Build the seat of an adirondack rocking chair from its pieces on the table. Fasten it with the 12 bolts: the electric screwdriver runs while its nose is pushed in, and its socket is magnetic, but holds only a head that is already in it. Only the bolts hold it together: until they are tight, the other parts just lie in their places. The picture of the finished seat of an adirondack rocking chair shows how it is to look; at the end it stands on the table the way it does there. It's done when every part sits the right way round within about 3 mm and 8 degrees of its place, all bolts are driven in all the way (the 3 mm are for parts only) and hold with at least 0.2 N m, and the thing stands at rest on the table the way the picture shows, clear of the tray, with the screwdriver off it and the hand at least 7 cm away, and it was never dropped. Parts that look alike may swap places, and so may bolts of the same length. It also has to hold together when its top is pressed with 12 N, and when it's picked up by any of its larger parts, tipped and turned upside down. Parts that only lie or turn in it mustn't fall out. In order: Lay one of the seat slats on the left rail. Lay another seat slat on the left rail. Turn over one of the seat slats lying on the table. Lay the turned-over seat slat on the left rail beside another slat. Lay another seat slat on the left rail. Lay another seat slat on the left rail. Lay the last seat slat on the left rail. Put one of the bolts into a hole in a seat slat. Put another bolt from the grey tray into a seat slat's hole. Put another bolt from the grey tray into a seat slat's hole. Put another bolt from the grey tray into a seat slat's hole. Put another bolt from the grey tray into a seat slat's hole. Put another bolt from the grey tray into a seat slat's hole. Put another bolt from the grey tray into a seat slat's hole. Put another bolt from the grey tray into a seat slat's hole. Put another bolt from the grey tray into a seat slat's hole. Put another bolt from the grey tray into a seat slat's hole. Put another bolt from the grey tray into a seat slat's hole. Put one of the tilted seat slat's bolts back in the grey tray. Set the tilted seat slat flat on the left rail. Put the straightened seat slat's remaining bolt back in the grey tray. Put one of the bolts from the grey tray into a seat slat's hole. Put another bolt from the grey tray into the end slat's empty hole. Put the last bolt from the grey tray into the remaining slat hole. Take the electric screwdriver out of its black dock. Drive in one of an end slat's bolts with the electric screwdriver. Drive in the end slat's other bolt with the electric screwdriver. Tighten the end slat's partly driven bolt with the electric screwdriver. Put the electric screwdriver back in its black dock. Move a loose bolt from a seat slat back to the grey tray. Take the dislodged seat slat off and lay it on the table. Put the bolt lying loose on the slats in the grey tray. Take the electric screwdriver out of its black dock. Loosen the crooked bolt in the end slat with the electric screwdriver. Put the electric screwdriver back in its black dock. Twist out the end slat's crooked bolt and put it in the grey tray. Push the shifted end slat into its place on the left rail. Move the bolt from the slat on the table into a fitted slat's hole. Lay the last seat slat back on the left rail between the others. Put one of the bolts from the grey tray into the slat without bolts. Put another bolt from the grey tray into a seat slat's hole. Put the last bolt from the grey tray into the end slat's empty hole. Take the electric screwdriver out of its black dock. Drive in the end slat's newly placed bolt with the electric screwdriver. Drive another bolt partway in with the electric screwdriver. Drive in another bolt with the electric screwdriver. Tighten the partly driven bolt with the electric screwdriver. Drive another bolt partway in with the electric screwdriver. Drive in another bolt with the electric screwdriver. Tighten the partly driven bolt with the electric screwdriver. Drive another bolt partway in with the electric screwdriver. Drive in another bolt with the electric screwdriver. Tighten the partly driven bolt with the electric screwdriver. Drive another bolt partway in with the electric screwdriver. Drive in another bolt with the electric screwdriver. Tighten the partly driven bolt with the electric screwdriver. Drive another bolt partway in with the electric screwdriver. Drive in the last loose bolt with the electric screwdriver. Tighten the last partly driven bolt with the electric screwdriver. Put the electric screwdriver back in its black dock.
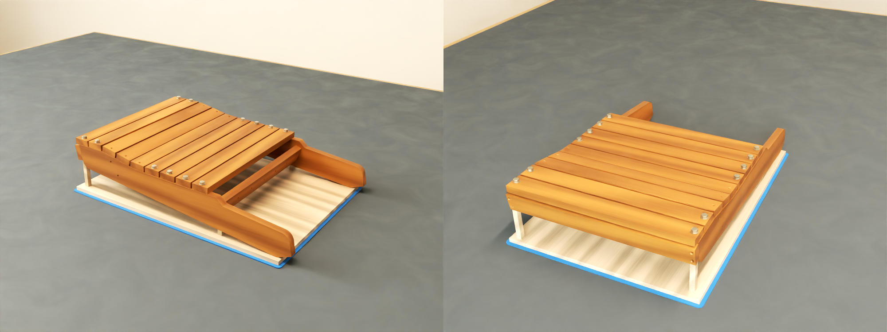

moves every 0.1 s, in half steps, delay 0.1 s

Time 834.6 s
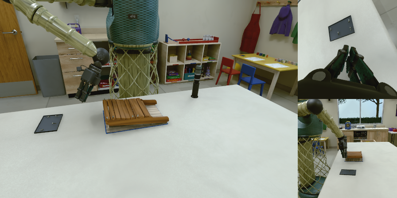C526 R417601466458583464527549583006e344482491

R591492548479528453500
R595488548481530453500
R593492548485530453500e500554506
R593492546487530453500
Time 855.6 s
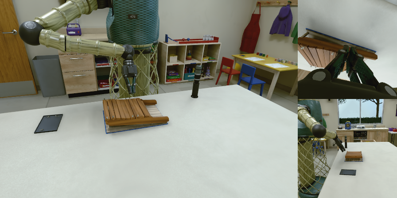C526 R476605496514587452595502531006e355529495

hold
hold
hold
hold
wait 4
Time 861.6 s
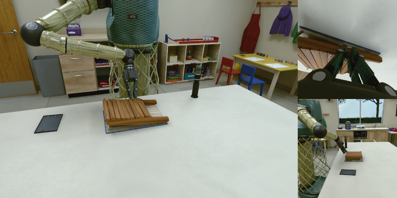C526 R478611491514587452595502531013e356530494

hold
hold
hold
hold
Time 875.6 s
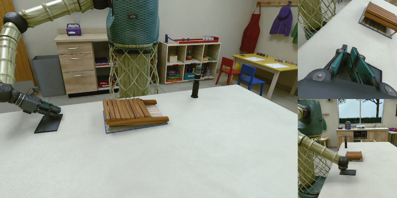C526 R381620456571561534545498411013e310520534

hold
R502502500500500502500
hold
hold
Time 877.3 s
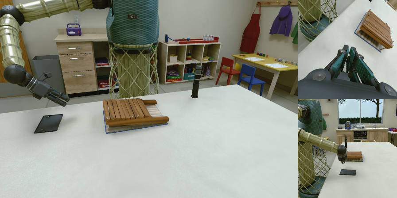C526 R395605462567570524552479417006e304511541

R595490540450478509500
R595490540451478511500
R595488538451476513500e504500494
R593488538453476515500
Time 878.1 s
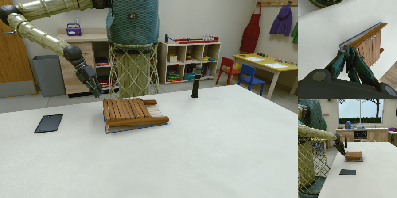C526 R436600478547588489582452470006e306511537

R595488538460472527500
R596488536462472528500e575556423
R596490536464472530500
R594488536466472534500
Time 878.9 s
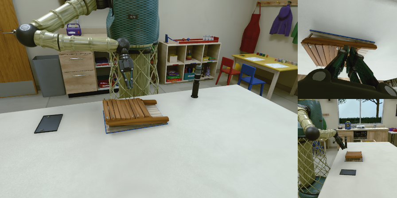C526 R476597495518588455597492525006e344533504

R537552516493494510500
R514546507
R502530502
hold
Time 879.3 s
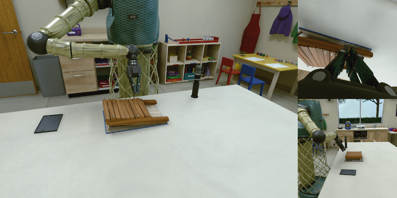C526 R483607497514586452596500529006e358541499

R500504500
hold
hold
hold
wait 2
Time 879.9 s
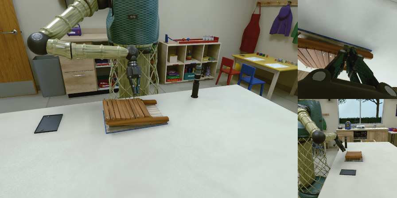C526 R483608497514587452596500529006e358542500

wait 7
R502500494
R503502488
R505502486
R505502486
R505502490
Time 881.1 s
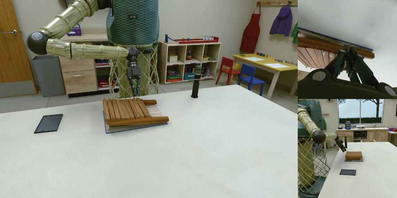C526 R483608495514587452596500529006e358542499

R503502492
hold
R500500496
hold
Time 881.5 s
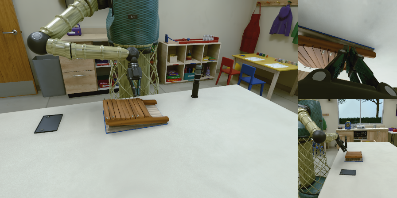C526 R484608493514587452596500529006e358541499

hold
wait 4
R500502500
hold
R502502502
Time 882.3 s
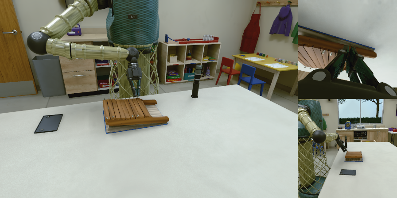C526 R484609493514587452596500529006e358541499

R502504502
hold
R500504500
R500504500
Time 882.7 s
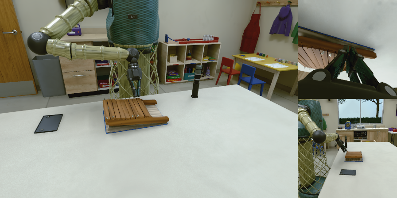C526 R484609493514587452596500529006e359541499

R500506500
hold
R500504502
R500504502
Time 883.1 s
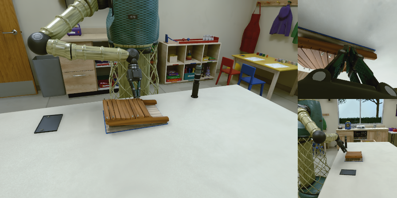C526 R484610493514587452596500529006e359542499

R500504502
hold
hold
hold
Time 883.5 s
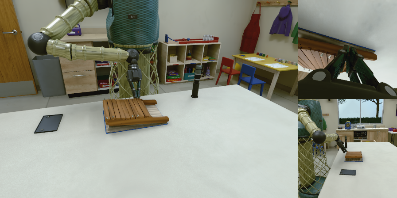C526 R484611493514586452596500529006e359542499

hold
R500500500
hold
hold
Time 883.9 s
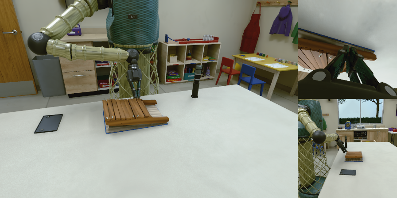C526 R484611493514587452596500529006e358542499

hold
hold
hold
hold
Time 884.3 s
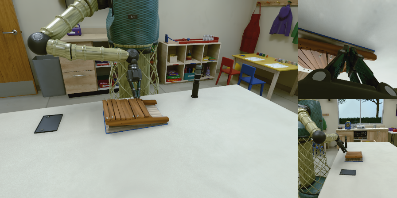C526 R484611493514587452596500529006e358542499

hold
hold
hold
hold
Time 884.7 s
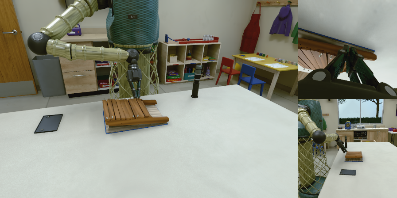C526 R484611493514587452596500529006e358542499

hold
hold
hold
hold
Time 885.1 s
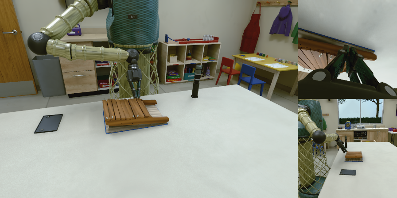C526 R484611493514587452596500529006e358542499

hold
hold
hold
hold
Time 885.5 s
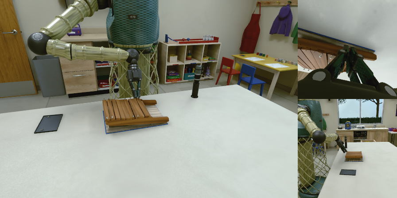C526 R484611493514587452596500529006e358542499

hold
hold
hold
R500498500
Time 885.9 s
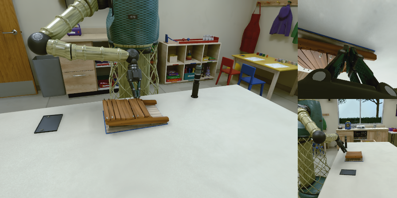C526 R484611493514587452596500529006e358542499

hold
hold
R502498498
R502500498
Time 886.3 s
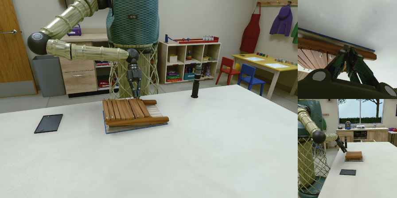C526 R483611493514587452596500529006e358542499

hold
hold
R500500500
hold
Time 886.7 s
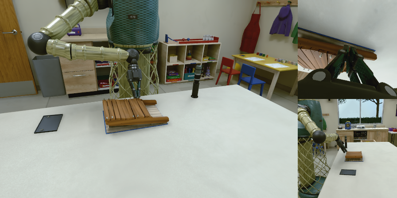C526 R484611493514587452596500529006e359542499

hold
hold
hold
hold
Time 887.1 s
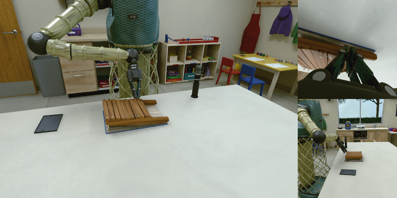C526 R484611493514587452596500529006e358542499

hold
hold
hold
hold
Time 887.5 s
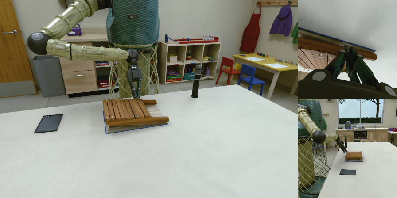C526 R484611493514587452596500529006e358542499

hold
R500500500500500502514
R500500500500500502507
hold
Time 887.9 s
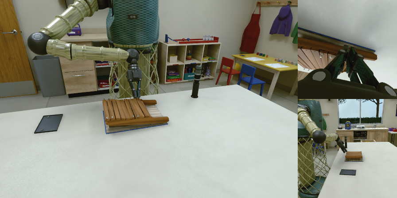C526 R484611493514587452596501529013e359542499

hold
hold
hold
hold
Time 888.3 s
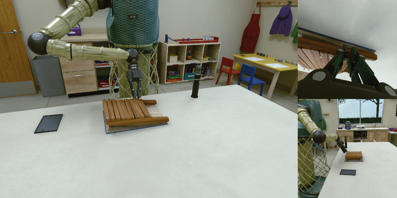C526 R483611493513587452596501529013e359542499

hold
hold
hold
hold
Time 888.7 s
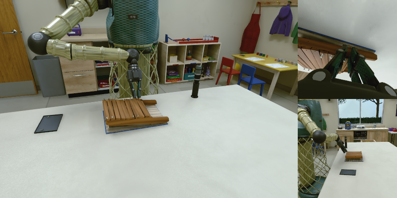C526 R484611493513587452596501529013e359542499

hold
hold
hold
hold
hold
